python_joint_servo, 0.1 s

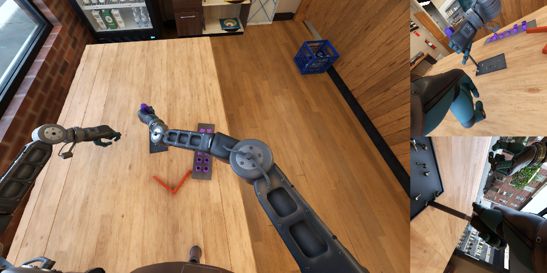R joints 77 -22 -119 52 -12 -34 39, 601 315 133, 96 7 -29, -7 100 1, 0, tips 65 96 79, 21 29 72, 5 27 64, -11 31 65. L joints -25 63 20 101 93 -62 -52, 421 479 72, 0 0 -100, -71 71 0, 3, tips 18 -34 107, 18 -60 108, 6 -43 74, -10 -40 66. Torso joints 323. Base. Head 7 66. Camera 219 7 705, 41 5 -91, 12 -99 0
right.servo_j([1.336, -0.384, -2.071, 0.904, -0.203, -0.598, 0.676])
right.gripper.move(0.000)
right.move_thumb(0.065, 0.096, 0.079)
right.move_index(0.021, 0.029, 0.072)
right.move_middle(0.005, 0.027, 0.064)
right.move_ring(-0.011, 0.031, 0.065)
left.servo_j([-0.435, 1.091, 0.340, 1.758, 1.617, -1.080, -0.913])
left.gripper.move(0.003)
left.move_thumb(0.018, -0.034, 0.107)
left.move_index(0.018, -0.060, 0.108)
left.move_middle(0.006, -0.043, 0.074)
left.move_ring(-0.010, -0.040, 0.066)
torso.move(0.323)
base.move(0.000, 0.000, 0.000)
head.move(0.122, 1.144)

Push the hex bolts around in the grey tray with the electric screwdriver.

right.servo_j([1.310, -0.375, -2.034, 0.896, -0.222, -0.586, 0.642])
right.move_thumb(0.064, 0.096, 0.079)
right.move_index(0.021, 0.030, 0.067)
right.move_middle(0.005, 0.030, 0.060)
right.move_ring(-0.011, 0.033, 0.060)
left.servo_j([-0.434, 1.092, 0.339, 1.758, 1.617, -1.080, -0.913])
left.move_index(0.018, -0.059, 0.108)
